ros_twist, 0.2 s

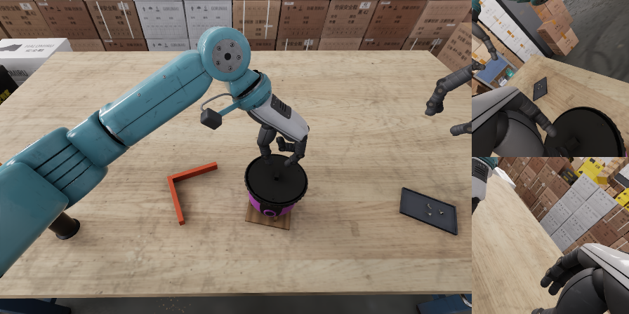R 478 -345 254, 19 9 -98, 89 41 21, 29, tips 15 25 124, 24 69 125, 6 69 125. L 470 -83 153, -2 -1 -100, 17 99 -2, 9, tips 15 -30 125, 15 -65 125, 7 -43 72. Base. Head 0 50. Camera 187 0 500, 64 0 -77, 0 -100 0

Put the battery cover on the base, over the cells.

right_twist: {linear: {x: 0.000, y: 0.000, z: 0.000}, angular: {x: 0.00, y: 0.00, z: 0.00}}
right_gripper: {position: 0.030}
right_thumb: {thumb_x: 0.000, thumb_y: 0.000, thumb_z: 0.000}
right_index: {index_x: 0.000, index_y: 0.000, index_z: 0.000}
right_middle: {middle_x: 0.000, middle_y: 0.000, middle_z: 0.000}
left_twist: {linear: {x: 0.038, y: 0.006, z: 0.037}, angular: {x: 0.00, y: 0.00, z: 0.00}}
left_gripper: {position: 0.009}
left_thumb: {thumb_x: -0.001, thumb_y: 0.007, thumb_z: 0.000}
left_index: {index_x: 0.001, index_y: 0.005, index_z: 0.000}
left_middle: {middle_x: 0.004, middle_y: 0.001, middle_z: 0.006}
cmd_vel: {linear: {x: 0.000, y: 0.000}, angular: {z: 0.00}}
head: {pan: 0.00, tilt: 0.00}
